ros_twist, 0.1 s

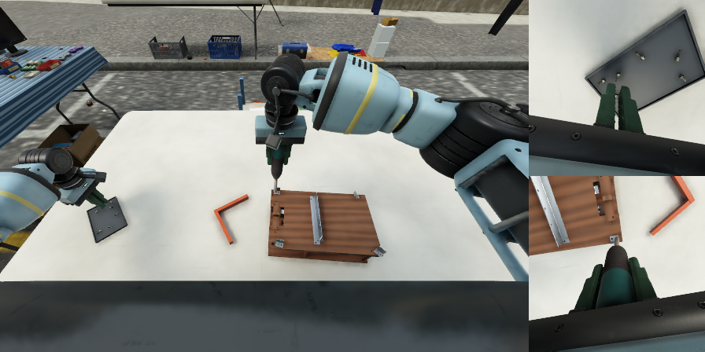R 505 -36 240, -1 0 -100, 0 100 0, 32. L 489 563 40, 0 0 -100, -99 13 0, 6. Base. Camera 155 0 610, 62 0 -78, 0 -100 0

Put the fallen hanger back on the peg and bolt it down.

right_twist: {linear: {x: -0.006, y: 0.000, z: -0.017}, angular: {x: 0.00, y: 0.00, z: 0.00}}
right_gripper: {position: 0.000}
left_twist: {linear: {x: 0.000, y: 0.000, z: 0.000}, angular: {x: 0.00, y: 0.00, z: 0.00}}
left_gripper: {position: 0.008}
cmd_vel: {linear: {x: 0.000, y: 0.000}, angular: {z: 0.00}}
